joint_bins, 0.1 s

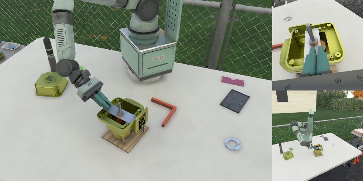R joints 4 64 36 104 45 43 38, 333 323 152, -44 76 -47, 86 50 0, 6. Camera 514 995 810, -32 -69 -65, -91 42 0

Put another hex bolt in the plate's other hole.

130 131 129 126 128 131 126 0
